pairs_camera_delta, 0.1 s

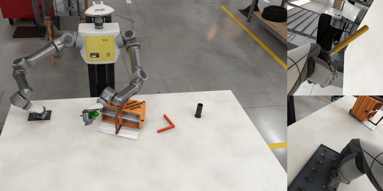R -715 148 1938, -15 65 74, 98 2 19, 0, tips 18 40 122, 19 62 124, 7 46 79, -11 43 71. L -324 183 1643, -7 99 -11, 85 11 52, 0, tips 22 -64 115, 22 -41 73, 5 -40 73, -10 -36 67. Base. Camera 1333, 5 -80 -60

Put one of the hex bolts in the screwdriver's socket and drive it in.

R: position x=-5 y=-2 z=-15 thumb thumb_x=+0 thumb_y=-2 thumb_z=+0 index index_x=+0 index_y=+1 index_z=-1 middle middle_x=+0 middle_y=+0 middle_z=+0 ring ring_x=+0 ring_y=+0 ring_z=+0 | L: position x=+0 y=-1 z=+0 rotation rx=+0.2 ry=+0.0 rz=+0.0 thumb thumb_x=+2 thumb_y=-8 thumb_z=-6 index index_x=+1 index_y=-7 index_z=-14 middle middle_x=+1 middle_y=-9 middle_z=-12 ring ring_x=-1 ring_y=-11 ring_z=-9 | base forward=+0 left=+0 turn_left=+0.0
